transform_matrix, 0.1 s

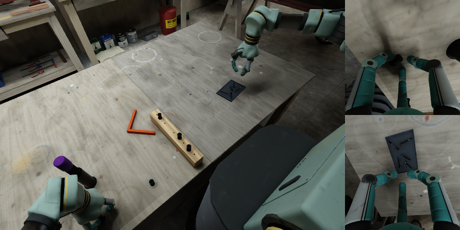R 504 -429 128, 0 1 -100, 82 -58 0, 27, tips 0 -22 146, 19 10 146, -19 11 146. L 393 404 17, -1 0 -100, 96 26 -1, 31, tips 0 20 147, 27 -15 149, -18 -10 146. Base. Camera 151 245 661, 51 -35 -78, -61 -79 -5
right matrix: 0.578 0.816 0.001 0.504 0.816 -0.578 0.007 -0.429 0.006 -0.003 -1.000 0.128; gripper: 0.027; thumb: 0.000 -0.022 0.146; index: 0.019 0.010 0.146; middle: -0.019 0.011 0.146
left matrix: -0.264 0.964 -0.007 0.393 0.964 0.264 -0.003 0.404 -0.001 -0.008 -1.000 0.017; gripper: 0.031; thumb: 0.000 0.020 0.147; index: 0.027 -0.015 0.149; middle: -0.018 -0.010 0.146
base: 0.000 0.000 0.000

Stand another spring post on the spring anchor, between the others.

right matrix: 0.578 0.816 0.002 0.504 0.816 -0.578 0.006 -0.430 0.006 -0.002 -1.000 0.128; gripper: 0.028; index: 0.019 0.011 0.146
left matrix: -0.267 0.964 -0.004 0.392 0.964 0.267 -0.008 0.404 -0.006 -0.006 -1.000 0.013; index: 0.025 -0.015 0.150; middle: -0.017 -0.010 0.146
